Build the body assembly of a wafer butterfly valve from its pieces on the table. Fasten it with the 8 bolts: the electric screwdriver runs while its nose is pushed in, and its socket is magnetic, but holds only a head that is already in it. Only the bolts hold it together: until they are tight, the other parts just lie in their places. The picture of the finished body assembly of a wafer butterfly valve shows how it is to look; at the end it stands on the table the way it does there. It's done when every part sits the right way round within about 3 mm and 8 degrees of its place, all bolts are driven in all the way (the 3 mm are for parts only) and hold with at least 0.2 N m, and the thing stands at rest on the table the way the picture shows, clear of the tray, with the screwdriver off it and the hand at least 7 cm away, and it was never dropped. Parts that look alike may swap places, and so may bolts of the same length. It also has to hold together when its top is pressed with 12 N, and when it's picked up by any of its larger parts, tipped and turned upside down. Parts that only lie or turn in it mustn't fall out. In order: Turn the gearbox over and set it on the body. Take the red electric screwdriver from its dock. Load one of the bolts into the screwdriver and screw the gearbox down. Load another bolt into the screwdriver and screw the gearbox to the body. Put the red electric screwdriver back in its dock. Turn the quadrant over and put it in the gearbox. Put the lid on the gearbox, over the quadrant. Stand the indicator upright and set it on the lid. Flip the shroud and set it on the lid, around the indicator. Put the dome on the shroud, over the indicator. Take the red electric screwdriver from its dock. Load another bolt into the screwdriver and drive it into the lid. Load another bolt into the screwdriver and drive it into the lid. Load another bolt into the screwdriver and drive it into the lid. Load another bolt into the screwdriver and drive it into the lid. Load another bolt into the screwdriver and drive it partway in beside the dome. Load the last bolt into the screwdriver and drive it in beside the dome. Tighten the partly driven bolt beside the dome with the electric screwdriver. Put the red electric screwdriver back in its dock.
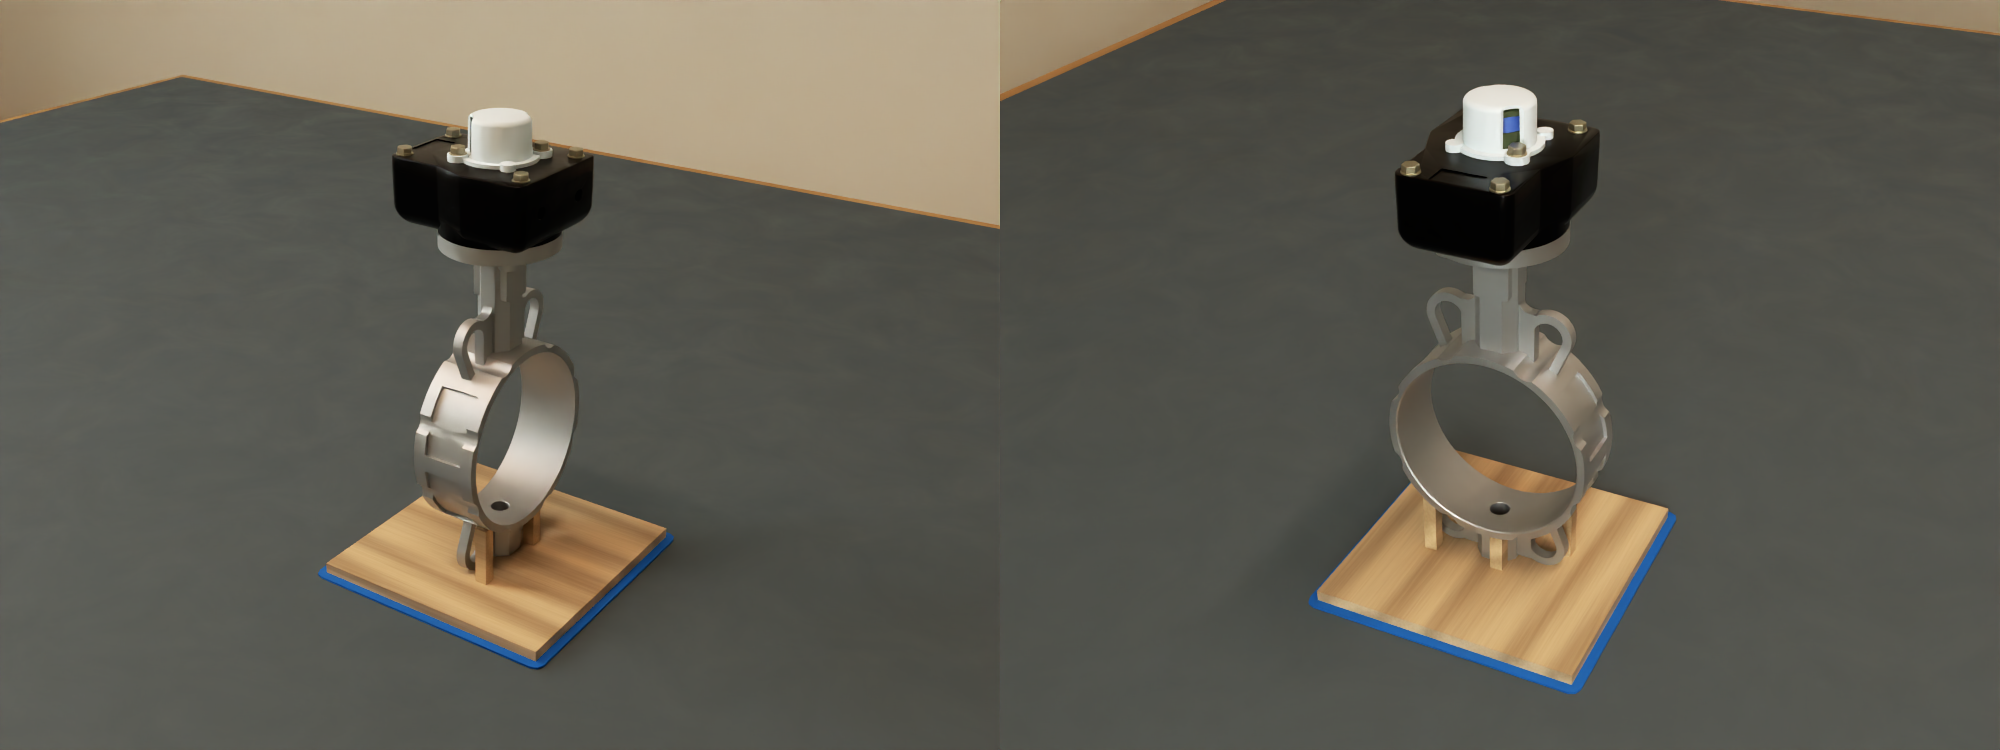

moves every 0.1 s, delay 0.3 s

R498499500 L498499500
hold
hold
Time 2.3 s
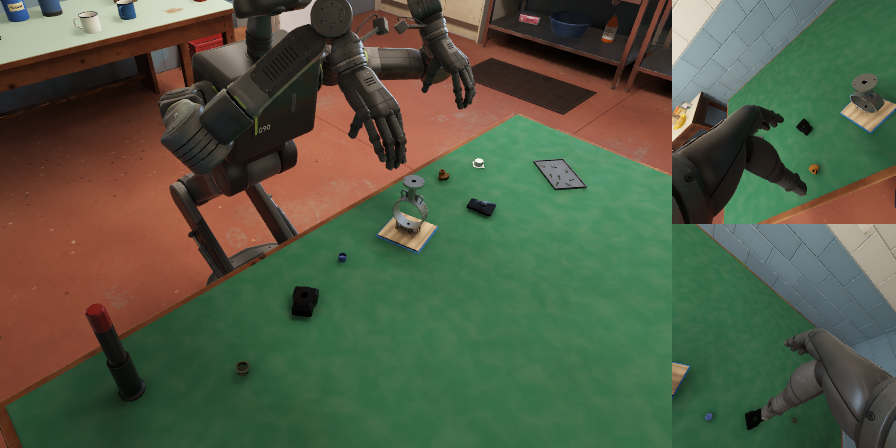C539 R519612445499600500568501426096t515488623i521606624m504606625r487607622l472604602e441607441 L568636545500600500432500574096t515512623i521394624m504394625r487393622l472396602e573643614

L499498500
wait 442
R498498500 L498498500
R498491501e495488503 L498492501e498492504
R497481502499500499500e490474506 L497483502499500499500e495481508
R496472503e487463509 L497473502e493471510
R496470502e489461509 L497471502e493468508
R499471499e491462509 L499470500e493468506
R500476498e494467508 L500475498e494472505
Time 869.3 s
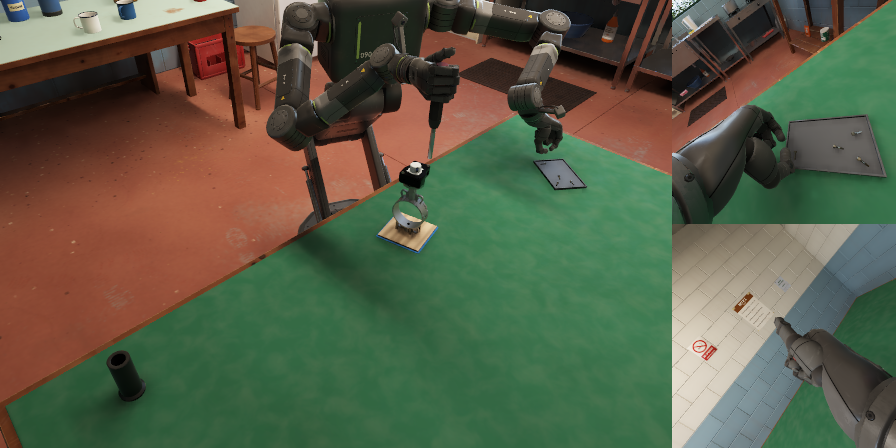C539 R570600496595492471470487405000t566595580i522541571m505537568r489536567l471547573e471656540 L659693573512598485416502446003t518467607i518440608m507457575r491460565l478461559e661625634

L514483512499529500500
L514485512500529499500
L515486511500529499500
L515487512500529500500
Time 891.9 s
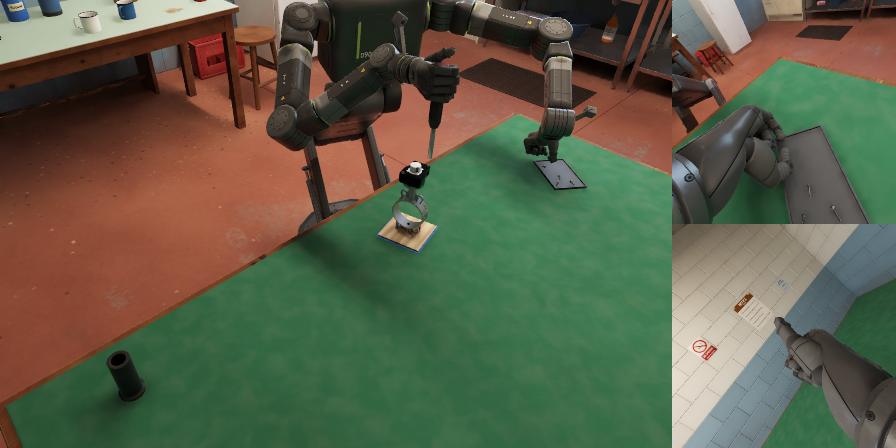C539 R570600496595492471470487405000t566595580i522541571m505537568r489536567l471547573e471656540 L659697569534594504521496402004t517467606i519439608m506457574r490460566l478461559e654623611

L499483513488467471500e503493505
L498484512487467471500
L496486512487467471500
L494488511486466471500
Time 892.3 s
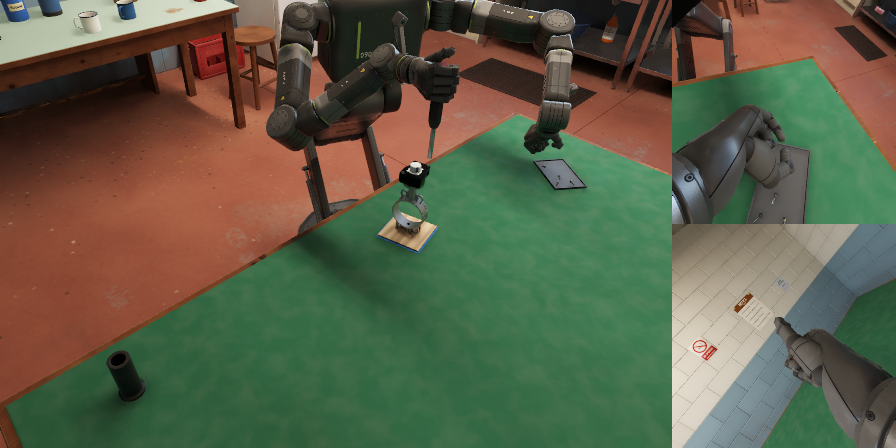C539 R570600496595492471470487405000t566595580i522541571m505537568r489536567l471547573e471656540 L661689574568571517556465425004t517467606i519439608m506457574r490460566l478461559e655619613

L493490510485466471500
L492491510484466472500
L490494509483466472500e502496505
L490496508482465472500
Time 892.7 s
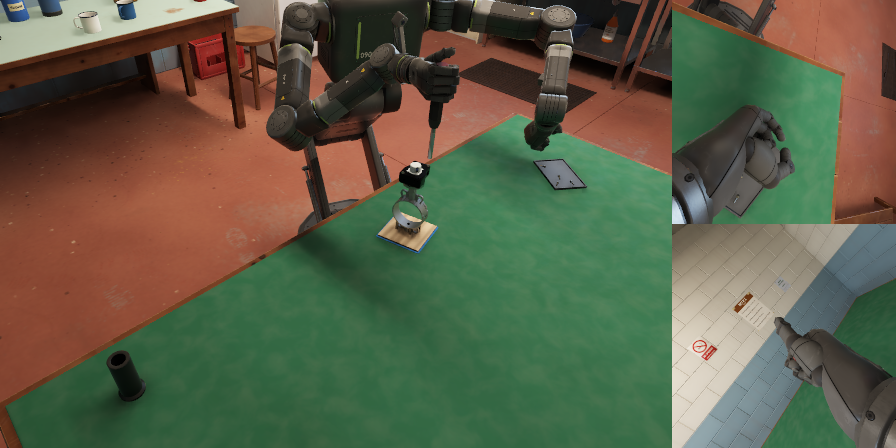C539 R570600496595492471470487405000t566595580i522541571m505537568r489536567l471547573e471656540 L660683579578546542561430463004t517467606i519439608m506457574r490460566l478461559e656617615

L490498506482465473500
L490500505481465473500
L490503504480465474500
L491505502479465474500
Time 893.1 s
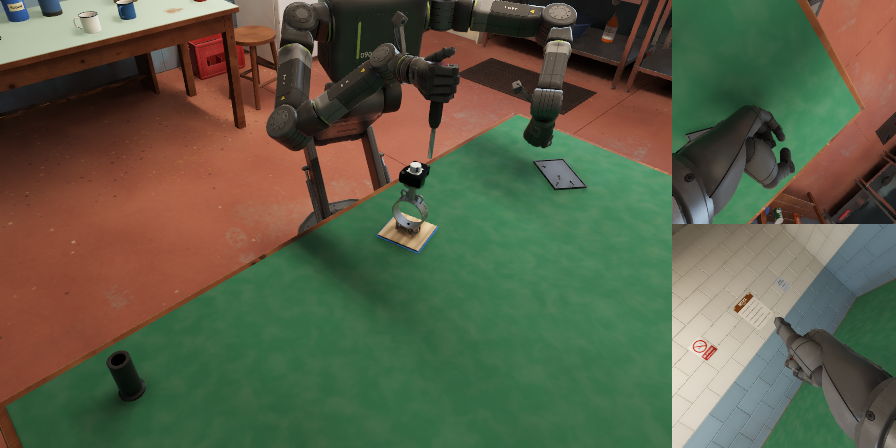C539 R570600496595492471470487405000t566595580i522541571m505537568r489536567l471547573e471656540 L657680584566529569535407506004t517467606i519439608m506457574r490460566l478461559e657616617

L491507500479465475500e501500504
L492509499478466476500
L494510497477466476500
L495511495477466477500
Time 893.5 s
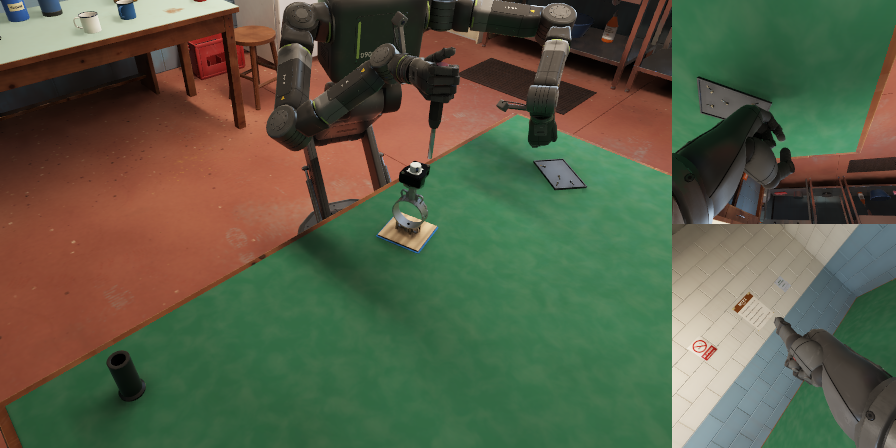C539 R570600496595492471470487405000t566595580i522541571m505537568r489536567l471547573e471656540 L652681586538532587488408538004t517467606i519439608m506457574r490460566l478461559e658616620

L497511494477466478500
L498511493476466479500
L500511492475466479500e501504503
L501511491475466480500
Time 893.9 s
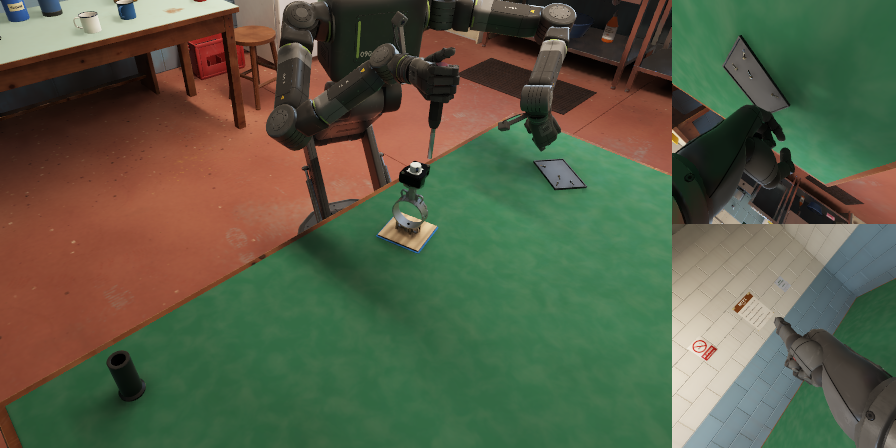C539 R570600496595492471470487405000t566595580i522541571m505537568r489536567l471547573e471656540 L649687584509551586440434545004t517467606i519439608m506457574r490460566l478461559e659618622

L503510490474466480500
L504509491473466481500
L505508491473467482500
L506508491473467483500
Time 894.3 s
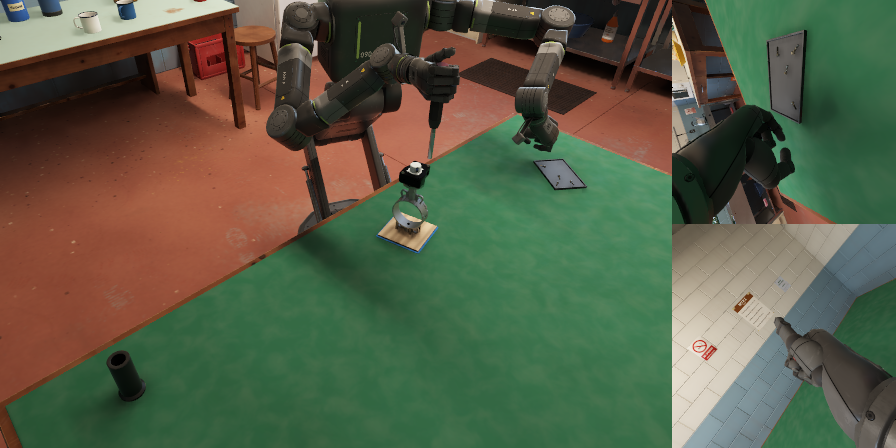C539 R570600496595492471470487405000t566595580i522541571m505537568r489536567l471547573e471656540 L649693580492577564408470525004t517467606i519439608m506457574r490460566l478461559e659620624

L506506492474469484500e500505502
L507504494475471486500
L506502495478475488500
L505501496481478490500
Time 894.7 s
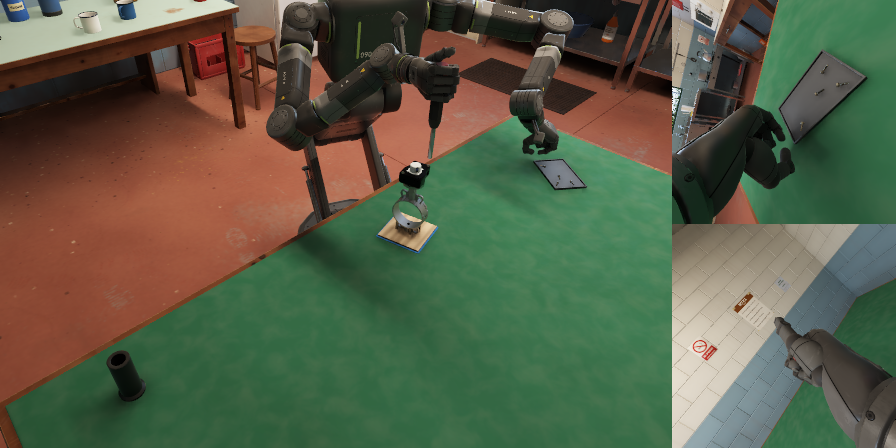C539 R570600496595492471470487405000t566595580i522541571m505537568r489536567l471547573e471656540 L651697575492595532401495490004t517467606i519439608m506457574r490460566l478461559e659623626

L504500497485483492500
L503499499489488494500
L501499500493493497500
hold
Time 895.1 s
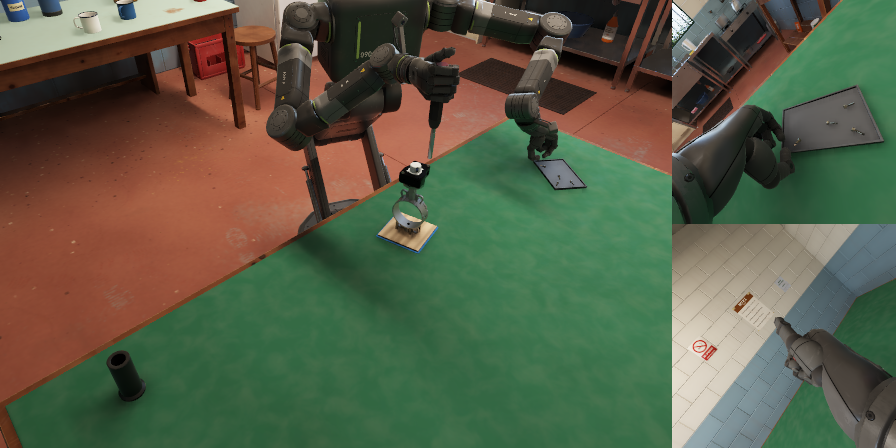C539 R570600496595492471470487405000t566595580i522541571m505537568r489536567l471547573e471656540 L654699571505600498412504453004t517467606i519439608m506457574r490460566l478461559e659625627

hold
hold
hold
hold
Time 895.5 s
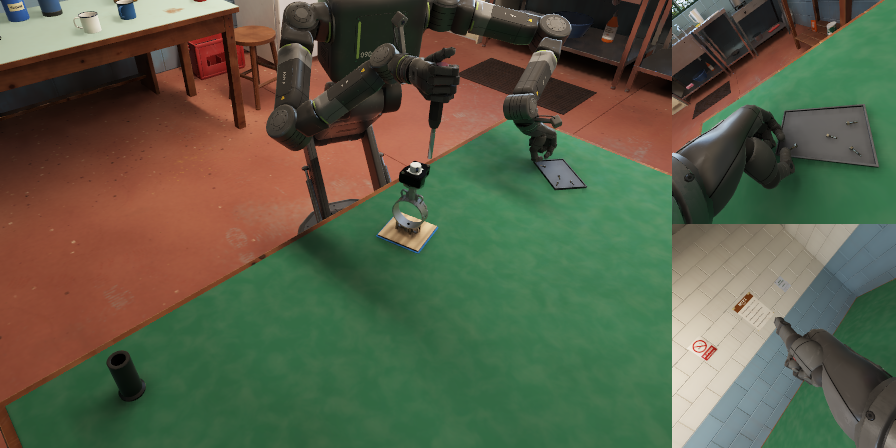C539 R570600496595492471470487405000t566595580i522541571m505537568r489536567l471547573e471656540 L656699570513598486420502440004t517467606i519439608m506457574r490460566l478461559e659626627

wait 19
L500499500t500501500i499499500
L503504497499501501500
L505508495498502502500
L504509496
L501507498
L499505499
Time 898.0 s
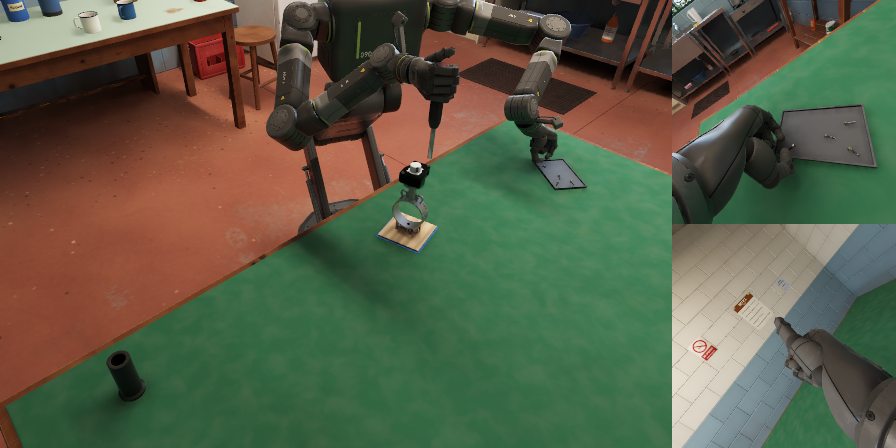C539 R570600496595492471470487405000t566595580i522541571m505537568r489536567l471547573e471656540 L656700569512598485420501440004t517467606i518439608m506457574r490460566l478461559e659627627

L499503500t500498500i500502500
L501501502t500498499i500502499m500500499r500500499
L503499504t500498499m500500497r500500498l501499498
L504499505i500502499r500500497
